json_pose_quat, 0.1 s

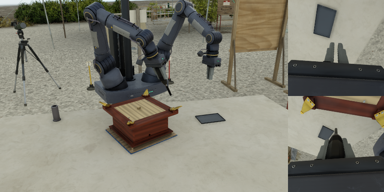R 455 -25 290, 4 41 -91, -95 -27 -17, 31. L 468 291 234, 0 -4 -100, -100 9 0, 8. Base. Camera 1470 -656 659, -83 42 -37, 47 88 -3
{"right": {"position": [0.455, -0.025, 0.290], "rotation": [0.183, -0.790, 0.576, 0.107], "gripper": 0.031}, "left": {"position": [0.468, 0.291, 0.234], "rotation": [0.015, 0.675, -0.737, 0.017], "gripper": 0.008}, "base": [0.000, 0.000, 0.000]}

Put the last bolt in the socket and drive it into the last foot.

{"right": {"position": [0.441, -0.063, 0.310], "rotation": [0.156, -0.795, 0.579, 0.091], "gripper": 0.021}, "left": {"position": [0.465, 0.292, 0.241], "rotation": [0.003, 0.672, -0.740, 0.003], "gripper": 0.009}}
